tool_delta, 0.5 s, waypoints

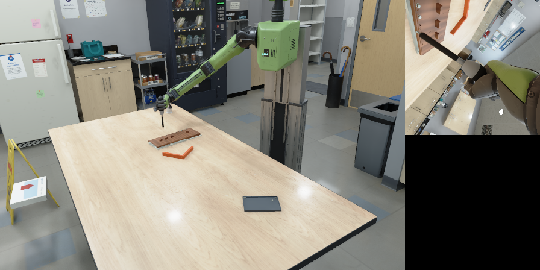R -333 574 1786, -88 3 -47, 47 2 -88, 0, tips 35 64 102, 20 38 67, 5 37 66, -10 35 60. Base. Camera 778, -2 40 92, 100 4 0

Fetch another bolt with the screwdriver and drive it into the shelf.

R492538510497501499500t500501499i501507492m500510494r500509493 B500500493
